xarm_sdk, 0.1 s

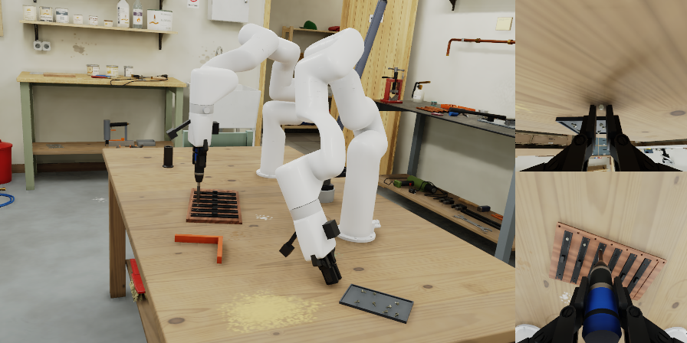R 476 30 174, 0 -1 -100, 5 -100 1, 31. L 290 584 29, -32 39 -87, -77 -63 0, 12. Camera 874 1490 560, -37 -89 -27, -93 36 7
right.set_servo_cartesian([476.1, 30.3, 174.1, 179.3, -0.1, 2.9])
right.set_gripper_position(298)
left.set_servo_cartesian([290.2, 584.2, 29.4, 179.9, 29.9, -50.8])
left.set_gripper_position(117)

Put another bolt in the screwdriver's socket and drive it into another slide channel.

right.set_servo_cartesian([476.1, 30.4, 175.0, 179.3, -0.1, 2.9])
right.set_gripper_position(0)
left.set_servo_cartesian([290.2, 584.4, 29.4, 179.9, 29.9, -50.8])
left.set_gripper_position(110)
